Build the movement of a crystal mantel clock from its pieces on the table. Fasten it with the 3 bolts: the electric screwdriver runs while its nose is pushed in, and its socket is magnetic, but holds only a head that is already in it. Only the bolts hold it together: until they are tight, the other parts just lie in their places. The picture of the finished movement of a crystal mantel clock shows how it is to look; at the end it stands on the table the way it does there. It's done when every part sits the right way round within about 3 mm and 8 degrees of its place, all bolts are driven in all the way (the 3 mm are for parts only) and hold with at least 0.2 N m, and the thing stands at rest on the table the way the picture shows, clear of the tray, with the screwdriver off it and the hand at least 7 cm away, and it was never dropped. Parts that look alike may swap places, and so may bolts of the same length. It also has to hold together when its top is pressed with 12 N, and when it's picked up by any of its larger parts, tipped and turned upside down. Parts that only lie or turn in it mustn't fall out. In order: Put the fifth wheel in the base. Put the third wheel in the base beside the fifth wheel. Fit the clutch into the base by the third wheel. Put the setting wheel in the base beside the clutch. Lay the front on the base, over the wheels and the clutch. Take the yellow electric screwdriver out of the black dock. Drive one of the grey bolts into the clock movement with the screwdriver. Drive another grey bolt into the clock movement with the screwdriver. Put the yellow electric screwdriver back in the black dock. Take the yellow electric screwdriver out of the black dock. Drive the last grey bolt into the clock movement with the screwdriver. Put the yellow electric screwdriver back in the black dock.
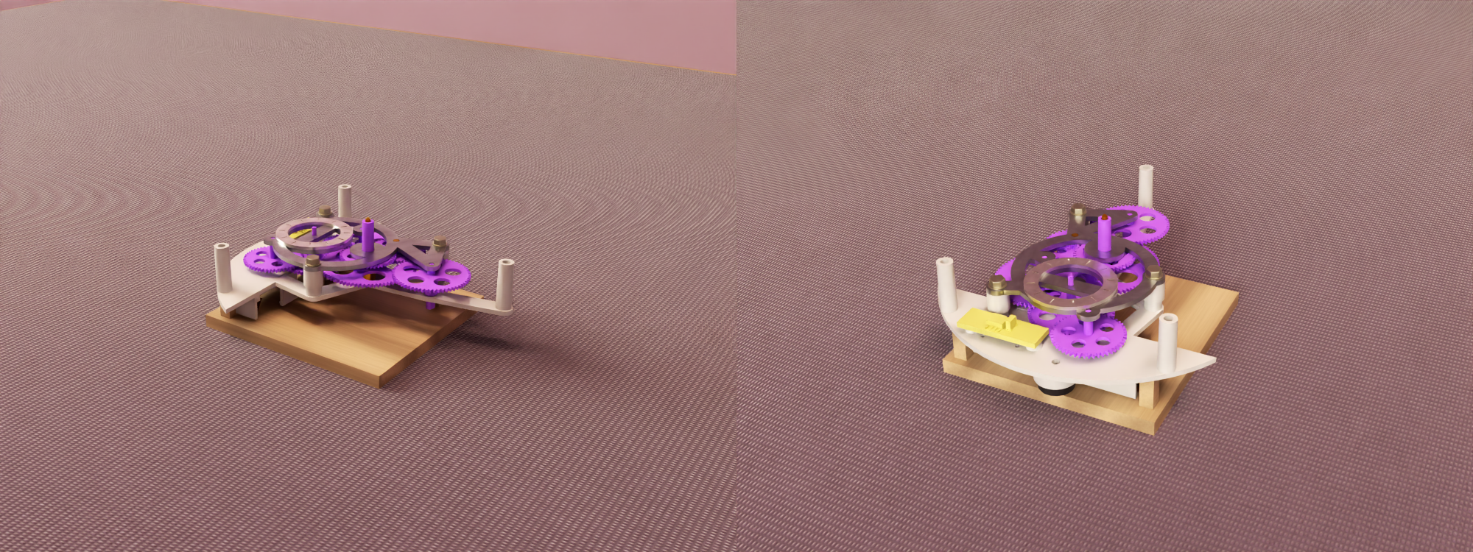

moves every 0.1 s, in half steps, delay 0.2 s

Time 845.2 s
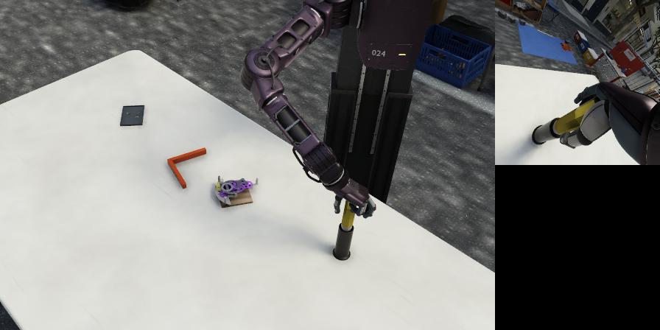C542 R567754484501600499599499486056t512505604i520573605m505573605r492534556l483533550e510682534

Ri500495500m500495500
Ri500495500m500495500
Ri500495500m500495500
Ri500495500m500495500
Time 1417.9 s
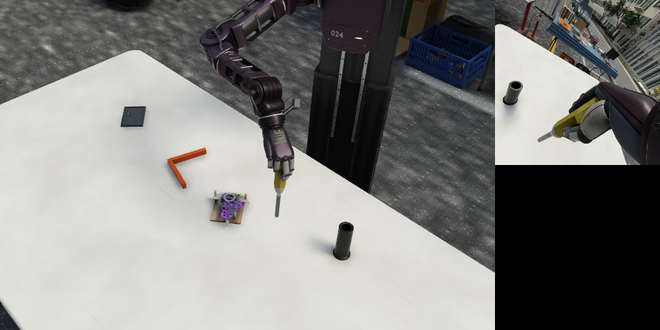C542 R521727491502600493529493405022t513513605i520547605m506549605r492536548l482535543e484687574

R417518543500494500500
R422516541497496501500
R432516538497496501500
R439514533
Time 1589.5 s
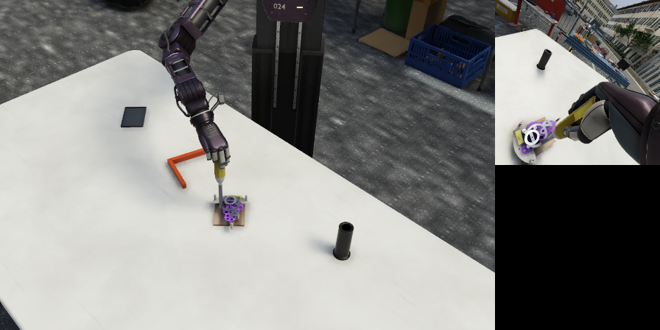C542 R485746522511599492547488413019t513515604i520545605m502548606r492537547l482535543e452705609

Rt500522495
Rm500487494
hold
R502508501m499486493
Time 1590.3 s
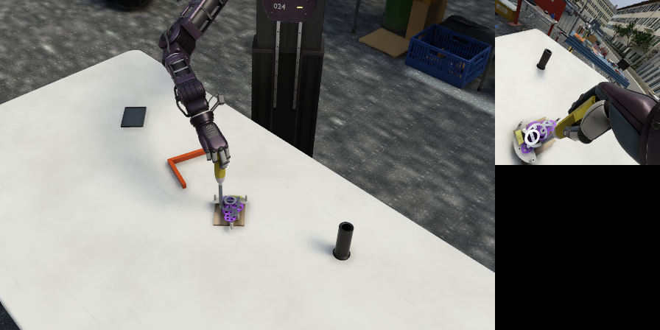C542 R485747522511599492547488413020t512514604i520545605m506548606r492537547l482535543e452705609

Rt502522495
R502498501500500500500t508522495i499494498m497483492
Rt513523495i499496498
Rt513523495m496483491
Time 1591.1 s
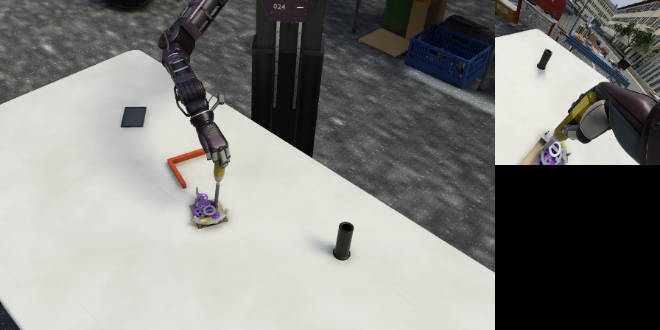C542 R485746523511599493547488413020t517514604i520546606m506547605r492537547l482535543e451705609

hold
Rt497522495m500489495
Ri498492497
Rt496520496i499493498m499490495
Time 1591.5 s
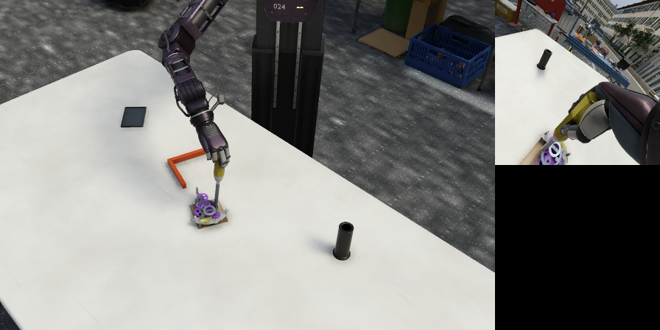C542 R485746523511599493547488413019t518514604i520545605m506547605r492537547l482535543e451705609

Rt496518496i499494498m500491495
Rt495517497
Ri499495498m499491496
Rt495516497m499491496
Ri499496499
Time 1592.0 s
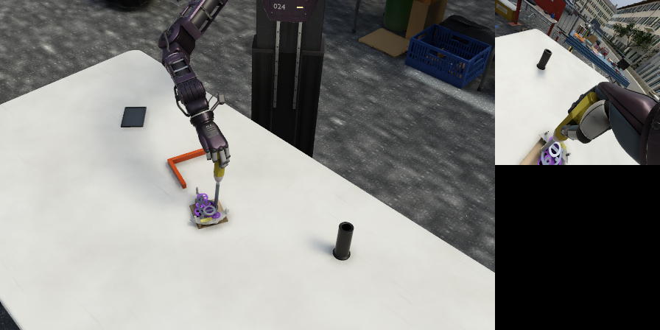C542 R485746523511599493547488413020t516514604i521545606m506547605r492537547l482535543e451705609

hold
Rt497515497
R502500501
hold
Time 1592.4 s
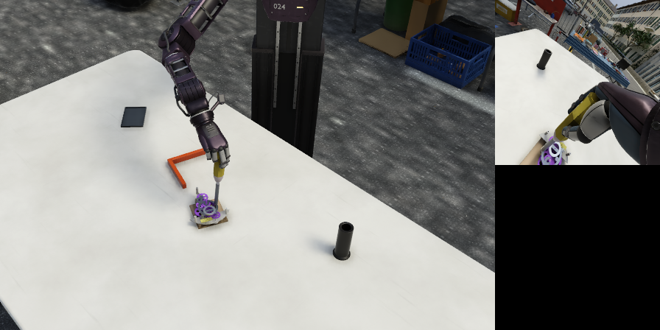C542 R485746523511599493547488413020t514514604i521545606m505548606r492537547l482535543e451705609

hold
hold
hold
Rt497515497
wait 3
Rt497515497
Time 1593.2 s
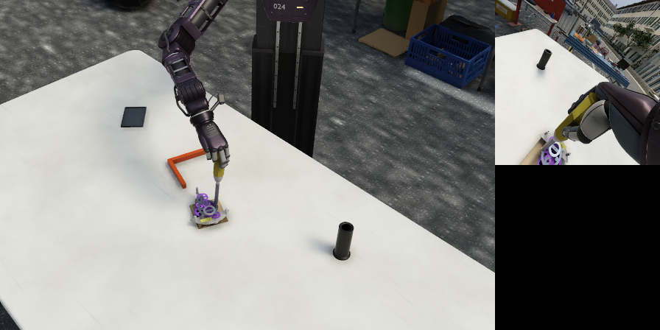C542 R485746523511599493547488413020t514514604i521545606m505548606r492537547l482535543e451705609

hold
hold
hold
hold
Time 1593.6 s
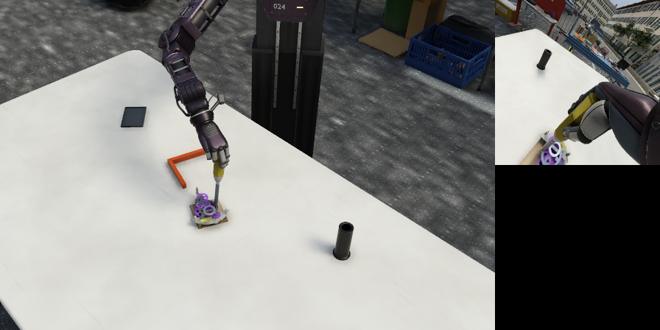C542 R485746523511599493547488413020t514514604i521545606m505548606r492537547l482535543e451705609

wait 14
Ri498496498
Rt497515497
hold
hold
hold
hold
hold
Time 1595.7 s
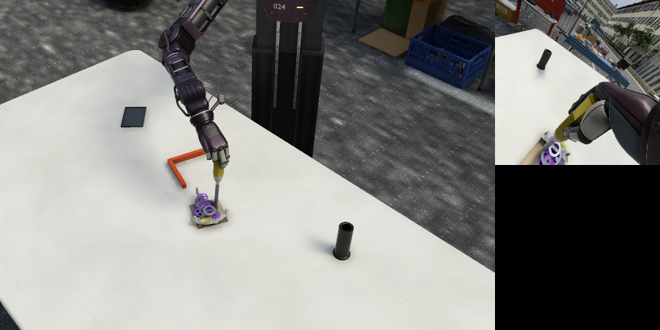C542 R485746523511599493547488413020t513513604i520545606m505548606r492537547l482535543e451705609

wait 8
Rm500490495
hold
hold
hold
hold
Rt498515498
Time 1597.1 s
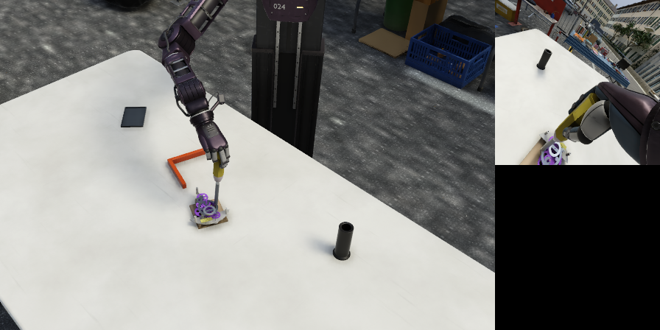C542 R485746523511599493547488413021t513513604i520545605m506548606r492537547l482535543e451705609

hold
Ri500496499
hold
hold
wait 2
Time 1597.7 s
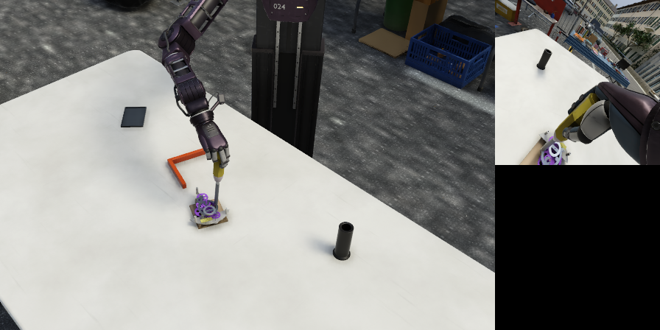C542 R485746523511599493547488413021t513513604i521544606m506548606r492537547l482535543e451705609

R502500501498500499500
R491498504495500492500t499516498
R477498507496500483500
R466498509495500478500
R466498509493500477500
R463500510493500474500
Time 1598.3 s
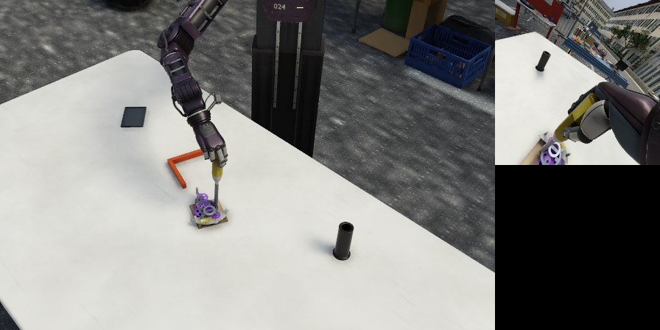C542 R483746523516598491546485413020t513513605i521545606m506548606r492537547l482535543e450706611

R460500511492498471500t500515497
R458504511492498471500
R458506511492500471500m498489494
R462508512492500471500
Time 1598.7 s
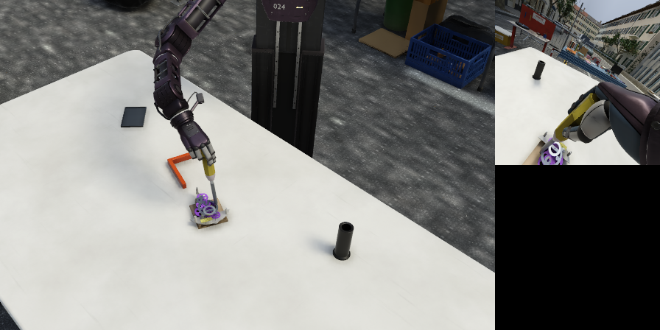C542 R475746525533594487543473414020t513513605i521545606m506548606r492537547l482535543e448708615

R467508512494500472500
R469508509495500478500
R472506506496500481500
R483500504496500488500
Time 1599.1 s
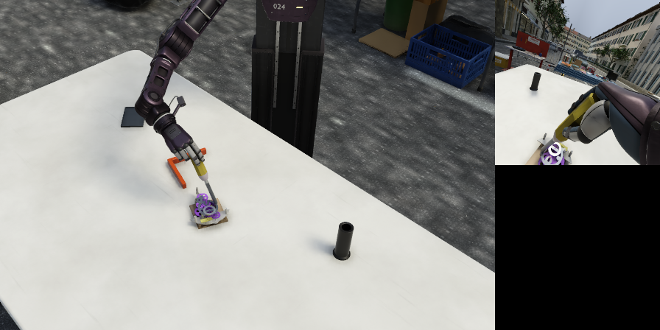C542 R468747527551584483536461416020t513513605i521545606m504548606r492537547l482535543e449710616

R496490502m501490495
R503480502
R508474503502500504500
R508478503
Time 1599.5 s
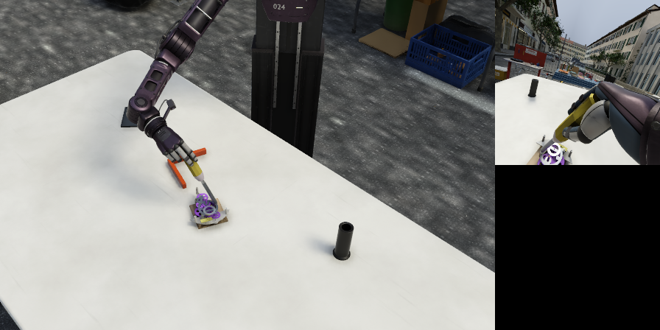C542 R464748527558579480533455417020t513513605i521544606m504548606r492537547l482535543e451710614

hold
hold
hold
Rt501516497m498489494
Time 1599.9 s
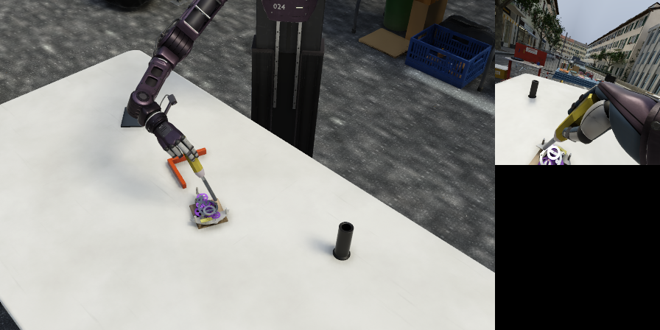C542 R465744527557580481533457416020t513513605i521544606m506548606r492537547l482535543e449710616

hold
Rm499489495
Rm501490495
hold
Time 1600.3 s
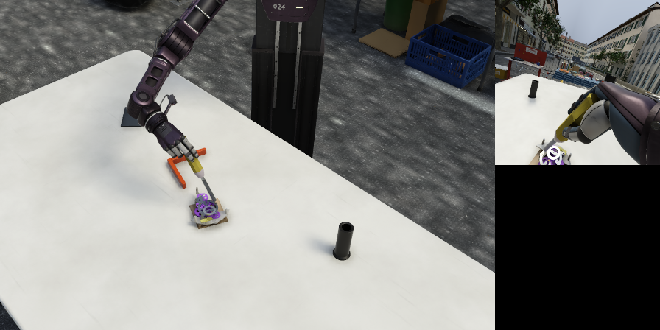C542 R465745527557580481533457416020t513513604i521544606m504547606r492537547l482535543e449710616

hold
hold
hold
hold
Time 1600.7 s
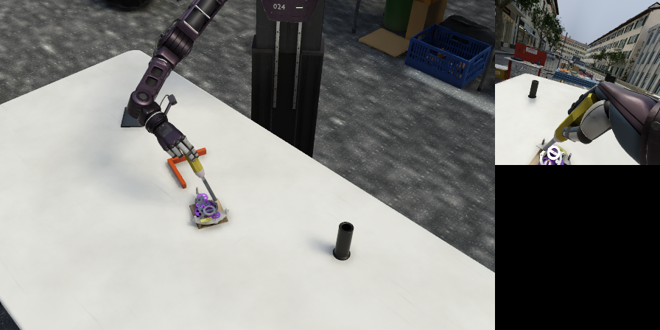C542 R465745527557580481533457416020t514513604i521544606m506547606r492537547l482535543e449710616

hold
hold
hold
hold
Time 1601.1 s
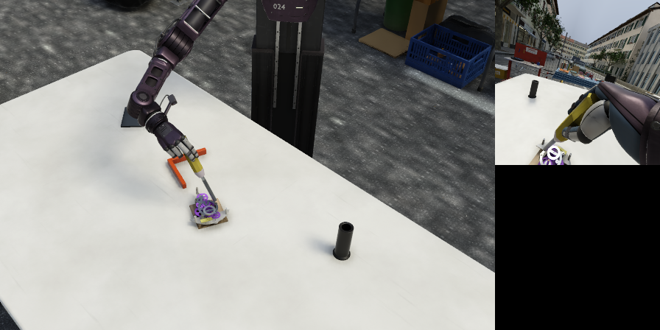C542 R465745527557580481533457416020t514513604i521544606m506547606r492537547l482535543e449710616

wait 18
Rt501516498
hold
hold
hold
Rt500516497
hold
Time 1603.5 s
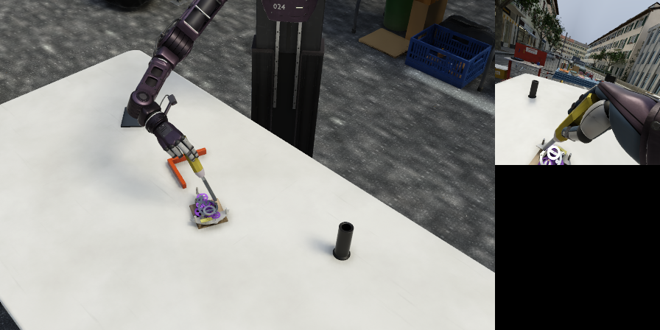C542 R465745527557580481533457416020t514513605i521544606m506547606r492537547l482535543e449710616

hold
hold
hold
hold
hold
hold
hold
hold
hold
hold
hold
hold
hold
hold
hold
hold
hold
hold
hold
hold
hold
hold
Ri499497499
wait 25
Rt499516497
hold
hold
Rt500516497
hold
hold
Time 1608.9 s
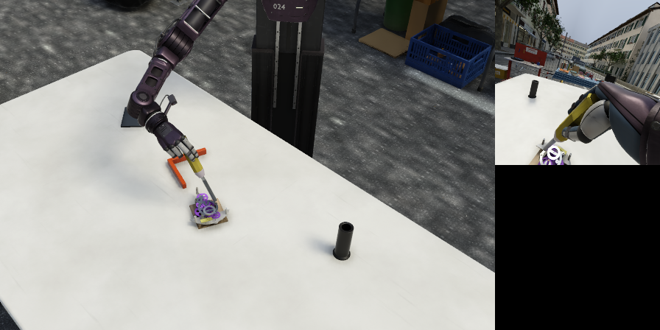C542 R465745527557580481533457416020t514513605i521544606m506548606r492537547l482535543e449710616

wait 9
Rm498491495
hold
Rt501516497m499490495
hold
Rm500491496
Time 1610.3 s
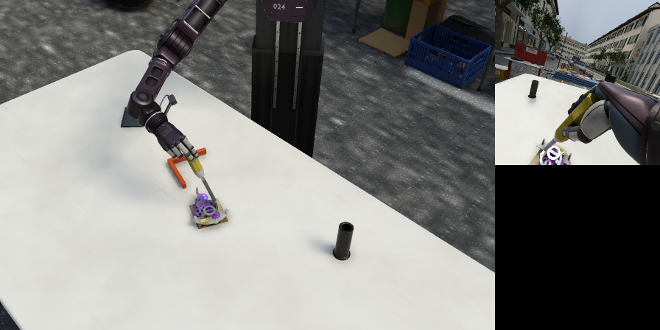C542 R465745527557580481533457416020t514513605i521545606m504548606r492537547l482535543e449710616

Rt500516497m499490495
hold
hold
hold
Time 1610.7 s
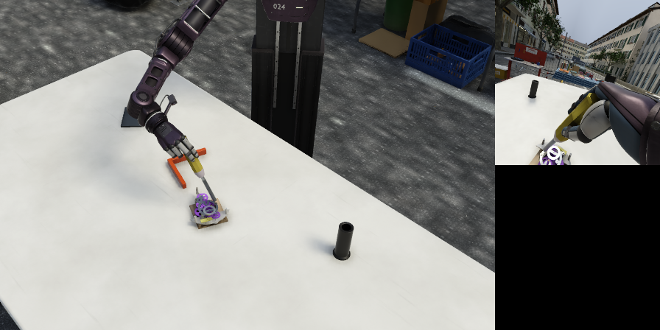C542 R465745527557580481533457416020t514513605i521545606m505548606r492537547l482535543e449710616

Rt499515497
hold
hold
hold
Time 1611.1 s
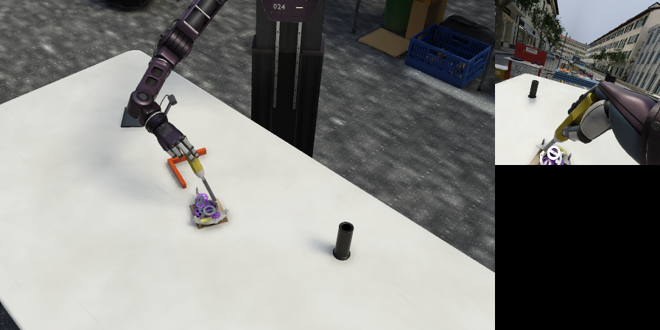C542 R465745527557580481533457416020t514513605i521545606m505548606r492537547l482535543e449710616

hold
hold
hold
hold
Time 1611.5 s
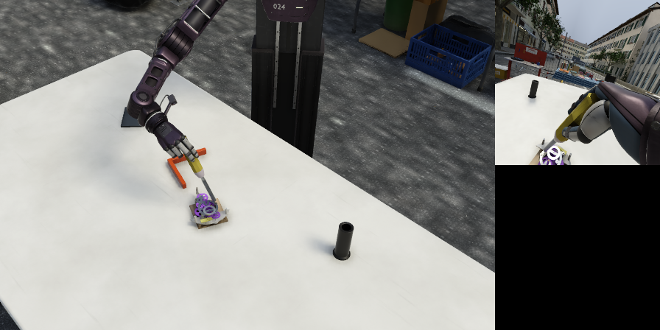C542 R465745527557580481533457416020t514513605i521545606m505548606r492537547l482535543e449710616

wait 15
Ri499496498
hold
hold
Ri499497499
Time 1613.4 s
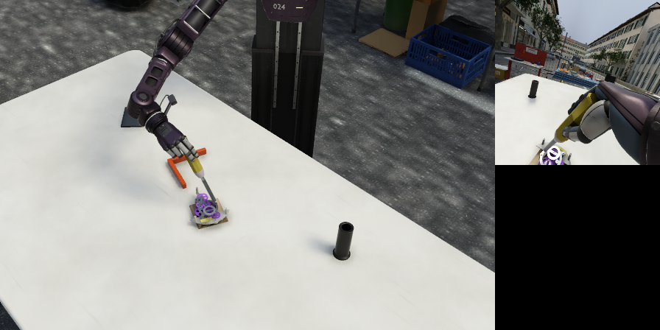C542 R465745527557580481533457416020t513513605i521544605m505548606r492537547l482535543e449710616

hold
hold
hold
hold
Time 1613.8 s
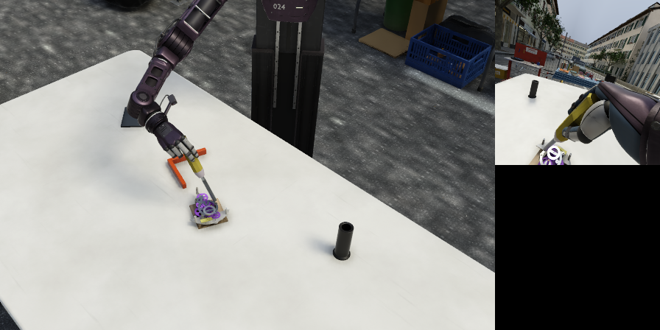C542 R465745527557580481533457416020t513513605i521544605m505548606r492537547l482535543e449710616

hold
hold
hold
hold
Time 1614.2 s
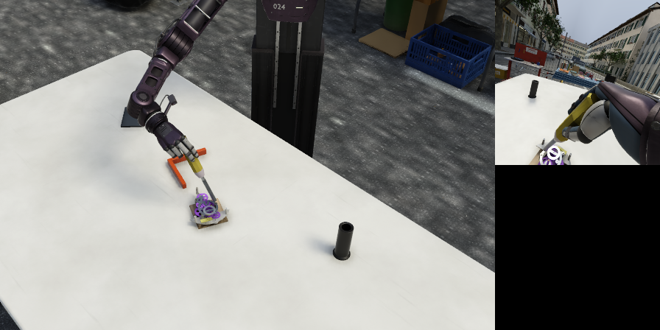C542 R465745527557580481533457416020t513513605i521544605m505548606r492537547l482535543e449710616

hold
hold
hold
hold
